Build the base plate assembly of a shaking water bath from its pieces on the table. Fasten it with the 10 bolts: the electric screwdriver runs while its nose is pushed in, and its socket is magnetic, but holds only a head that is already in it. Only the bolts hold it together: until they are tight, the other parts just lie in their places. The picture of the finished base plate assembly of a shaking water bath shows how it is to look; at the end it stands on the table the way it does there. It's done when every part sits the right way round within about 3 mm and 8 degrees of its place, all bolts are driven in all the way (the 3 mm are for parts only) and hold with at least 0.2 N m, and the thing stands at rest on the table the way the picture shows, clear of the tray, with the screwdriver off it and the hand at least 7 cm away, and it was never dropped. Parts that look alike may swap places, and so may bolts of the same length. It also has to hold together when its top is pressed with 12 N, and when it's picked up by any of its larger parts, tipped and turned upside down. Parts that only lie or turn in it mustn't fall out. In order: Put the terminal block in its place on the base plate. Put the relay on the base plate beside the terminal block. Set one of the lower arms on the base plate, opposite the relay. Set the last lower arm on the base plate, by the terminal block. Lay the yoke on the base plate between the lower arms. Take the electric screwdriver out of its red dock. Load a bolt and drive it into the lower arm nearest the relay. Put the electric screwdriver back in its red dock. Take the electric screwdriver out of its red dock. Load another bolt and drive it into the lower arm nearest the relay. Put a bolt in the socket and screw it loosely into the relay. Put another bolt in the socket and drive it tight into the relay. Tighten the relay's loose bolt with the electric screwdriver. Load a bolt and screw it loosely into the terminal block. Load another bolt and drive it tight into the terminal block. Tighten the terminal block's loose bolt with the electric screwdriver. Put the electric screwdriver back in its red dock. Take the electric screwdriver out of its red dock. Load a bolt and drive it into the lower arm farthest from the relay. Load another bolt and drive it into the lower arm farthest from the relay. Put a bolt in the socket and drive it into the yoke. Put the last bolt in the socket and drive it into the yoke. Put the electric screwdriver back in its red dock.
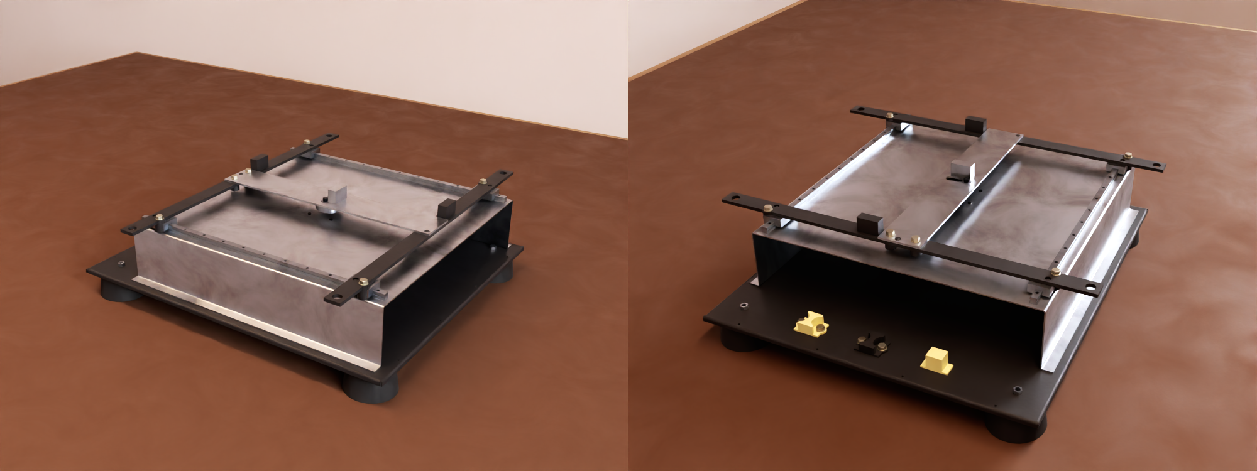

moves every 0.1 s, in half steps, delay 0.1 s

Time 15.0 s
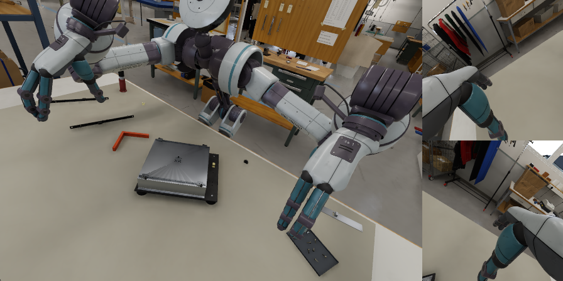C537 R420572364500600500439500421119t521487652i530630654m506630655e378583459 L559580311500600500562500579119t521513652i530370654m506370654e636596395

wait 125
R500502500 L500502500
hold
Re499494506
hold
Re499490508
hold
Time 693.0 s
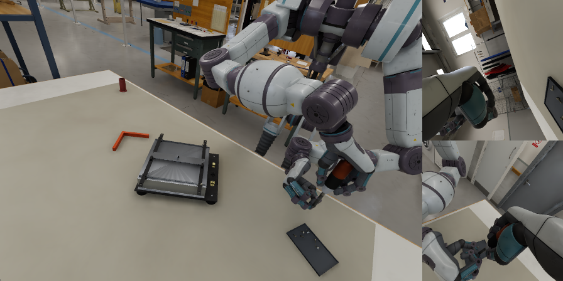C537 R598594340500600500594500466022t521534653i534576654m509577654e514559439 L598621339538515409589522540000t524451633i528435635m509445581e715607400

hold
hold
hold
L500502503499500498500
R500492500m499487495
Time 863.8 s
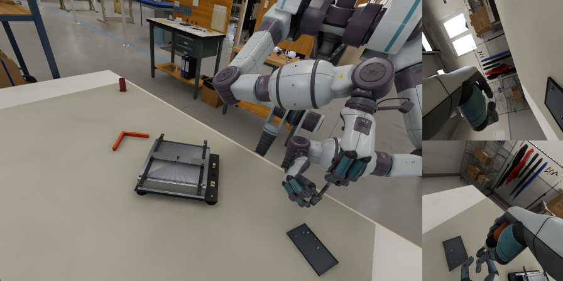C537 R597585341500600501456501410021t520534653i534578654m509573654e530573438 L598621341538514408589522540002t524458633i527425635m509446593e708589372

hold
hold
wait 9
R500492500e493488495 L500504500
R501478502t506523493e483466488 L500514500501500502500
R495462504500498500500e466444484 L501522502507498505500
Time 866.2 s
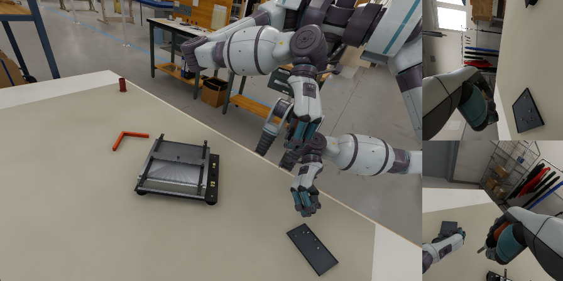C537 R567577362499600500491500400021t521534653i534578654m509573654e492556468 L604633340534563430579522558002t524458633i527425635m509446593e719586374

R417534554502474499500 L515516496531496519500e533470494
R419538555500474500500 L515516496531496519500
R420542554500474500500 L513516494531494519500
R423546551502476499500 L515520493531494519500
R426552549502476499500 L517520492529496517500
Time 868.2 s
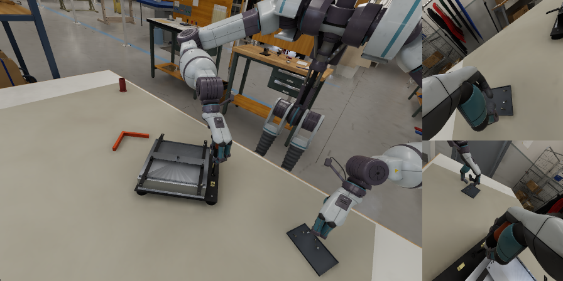C537 R524626391499600500538500407021t521534653i534578654m509573654e482559523 L613648339499600499563501578002t524458633i527425635m509446593e742564373

hold
hold
hold
hold
hold
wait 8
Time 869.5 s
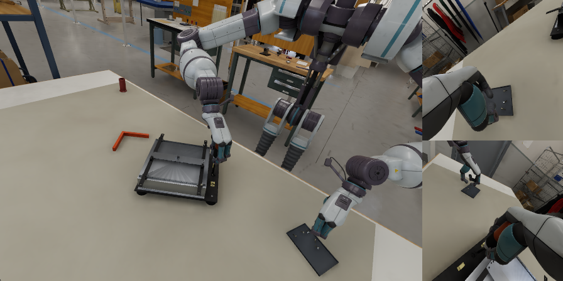C537 R523626391499600500538500407021t521534653i534578654m509573654e482559523 L613648339499600499563502578002t524458633i527425635m509446593e742564373

hold
hold
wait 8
R500500500
R502504499500500497500
R503504500
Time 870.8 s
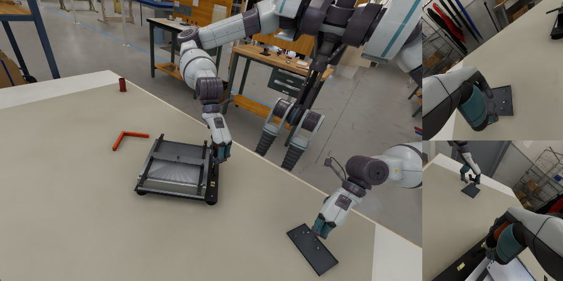C537 R524626391499600500538500407021t521534653i534578654m509573654e482559523 L613648339499600499563502578002t524458633i527425635m509446593e742564373

R503504500502500499500
R500502500
R500502500
hold
R501502502
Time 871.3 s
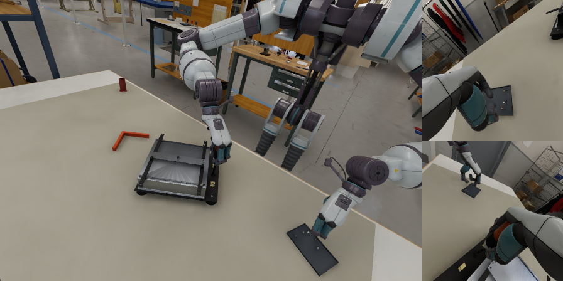C537 R524627391500600501538501407021t521534653i534578654m509573654e482560523 L613648339499600499563502578002t524458633i527425635m509446593e742564373

R500502500
R500502500
R500502500
R500502500
R502502499
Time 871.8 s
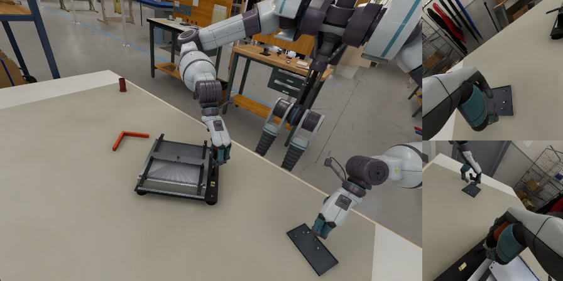C537 R524629391500600501538501407021t521534653i534578654m509573654e483561523 L613648339499600499563502578002t524458633i527425635m509446593e742564373

R500496500
hold
hold
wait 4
R502496499
hold
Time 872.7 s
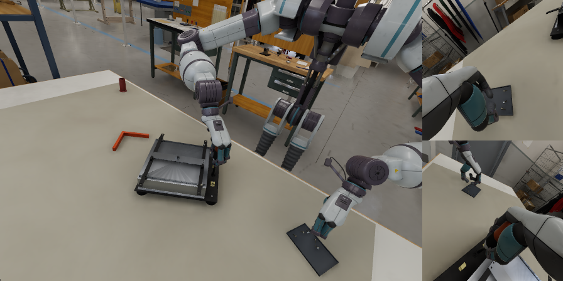C537 R524628391500600501538501407021t521534653i534578654m509573654e483561523 L613648339499600499563502578002t524458633i527425635m509446593e742564373

R500498500
hold
R501502502
R501502502
hold
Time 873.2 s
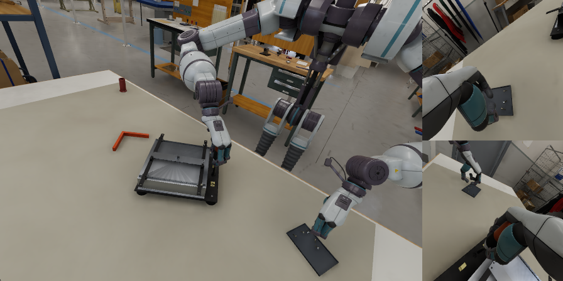C537 R524629391500600501538501407021t521534653i534578654m509573654e483561523 L613648339499600499563502578002t524458633i527425635m509446593e742564373

R500496500
hold
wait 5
R501496502
R502498506
R499498506
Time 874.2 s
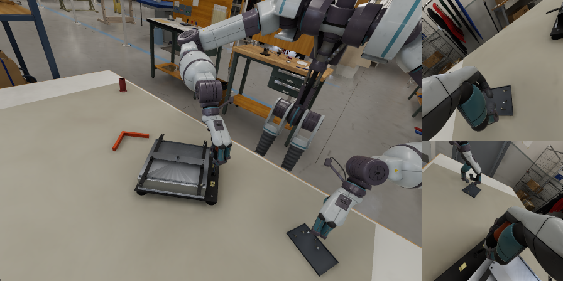C537 R524628391500600501538501408021t521534653i534578654m509573654e483561523 L613648339499600499563502578002t524458633i527425635m509446593e742564373

R496498501
R493498495
R498500491
R503500495
R507498499
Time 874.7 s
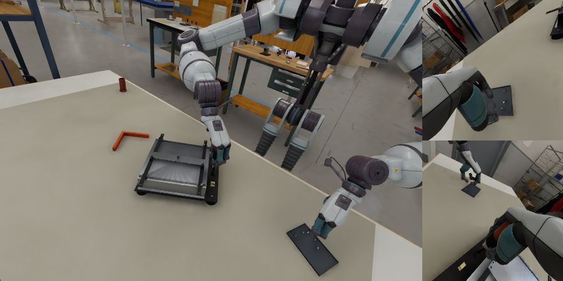C537 R523628391500600501538501407021t521534653i534578654m509573654e483561523 L613648339499600499563501578002t524458633i527425635m509446593e742564373

R507498505
R502498506
R497498505
R493498501
R495498497
